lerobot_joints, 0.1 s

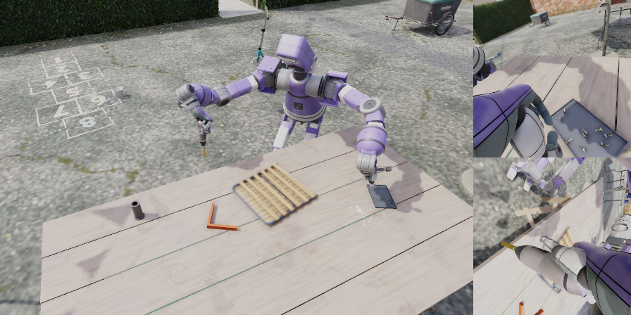R joints 110 37 -25 52 81 -106 -146, 669 -306 222, 72 27 -63, -61 68 -41, 0, tips 70 93 79, 21 42 88, 5 40 76, -13 43 49. L joints 140 46 -135 55 -72 105 12, 499 493 74, 5 31 -95, 99 9 8, 4, tips 18 -33 106, 18 -61 108, 7 -44 74, -10 -40 66. Torso joints 299. Base. Camera 1641 343 1063, -69 -33 -64, -42 91 -1
{"right_j1.pos": 110.4, "right_j2.pos": 36.6, "right_j3.pos": -24.6, "right_j4.pos": 51.8, "right_j5.pos": 81.3, "right_j6.pos": -106.4, "right_j7.pos": -145.6, "right_grip.pos": 0, "right_thumb_x.pos": 70.1, "right_thumb_y.pos": 93.1, "right_thumb_z.pos": 78.9, "right_index_x.pos": 21.1, "right_index_y.pos": 41.6, "right_index_z.pos": 88.2, "right_middle_x.pos": 5.1, "right_middle_y.pos": 39.5, "right_middle_z.pos": 75.6, "right_ring_x.pos": -13.0, "right_ring_y.pos": 43.2, "right_ring_z.pos": 48.9, "left_j1.pos": 140.1, "left_j2.pos": 45.7, "left_j3.pos": -134.8, "left_j4.pos": 55.1, "left_j5.pos": -72.2, "left_j6.pos": 104.5, "left_j7.pos": 12.1, "left_grip.pos": 4, "left_thumb_x.pos": 17.7, "left_thumb_y.pos": -33.3, "left_thumb_z.pos": 106.2, "left_index_x.pos": 18.0, "left_index_y.pos": -61.0, "left_index_z.pos": 107.7, "left_middle_x.pos": 6.6, "left_middle_y.pos": -43.7, "left_middle_z.pos": 74.1, "left_ring_x.pos": -9.9, "left_ring_y.pos": -40.4, "left_ring_z.pos": 65.8, "t1.pos": 298.7, "forward.pos": 0.0, "left.pos": 0.0, "turn_left.pos": 0.0}

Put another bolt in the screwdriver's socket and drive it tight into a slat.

{"right_j1.pos": 111.7, "right_j2.pos": 36.6, "right_j3.pos": -24.8, "right_j4.pos": 51.8, "right_j5.pos": 81.3, "right_j6.pos": -107.3, "right_j7.pos": -144.9, "right_grip.pos": 0, "right_thumb_x.pos": 64.6, "right_thumb_y.pos": 95.4, "right_thumb_z.pos": 80.7, "right_index_x.pos": 21.2, "right_index_y.pos": 40.2, "right_index_z.pos": 82.5, "right_middle_x.pos": 5.0, "right_middle_y.pos": 41.1, "right_middle_z.pos": 69.3, "right_ring_x.pos": -13.1, "right_ring_y.pos": 45.3, "right_ring_z.pos": 46.4, "left_j1.pos": 138.6, "left_j2.pos": 46.0, "left_j3.pos": -133.9, "left_j4.pos": 55.2, "left_j5.pos": -72.8, "left_j6.pos": 103.4, "left_j7.pos": 12.6, "left_grip.pos": 4, "left_thumb_x.pos": 17.7, "left_thumb_y.pos": -33.1, "left_thumb_z.pos": 106.3, "left_index_x.pos": 17.8, "left_index_y.pos": -60.9, "left_index_z.pos": 107.6, "left_middle_x.pos": 6.5, "left_middle_y.pos": -43.8, "left_middle_z.pos": 74.3, "left_ring_x.pos": -9.9, "left_ring_y.pos": -40.4, "left_ring_z.pos": 65.8, "t1.pos": 292.0, "forward.pos": 0.1, "left.pos": 0.0, "turn_left.pos": 0.0}
